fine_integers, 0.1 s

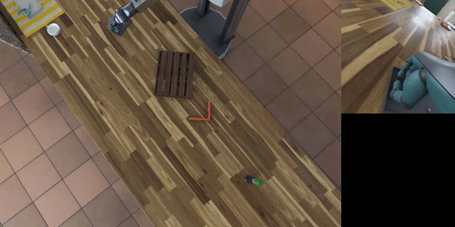R 698 -194 3, 15 10 -98, 9 -99 -9, 0, tips 18 36 104, 19 60 104, 7 36 87, -8 31 78, -18 32 70. Base. Camera 926 781 1434, -11 -17 -98, -79 61 -2
69766,-19363,277,-30349,-1233,-2388,0,1780,3551,10360,1857,6035,10407,665,3613,8686,-835,3122,7758,-1844,3238,7013,0,0,0

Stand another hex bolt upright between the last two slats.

69800,-19394,144,-30348,-1233,-2390,0,1773,3534,10363,1834,6037,10408,663,3612,8693,-835,3125,7766,-1829,3246,7027,1,1,0
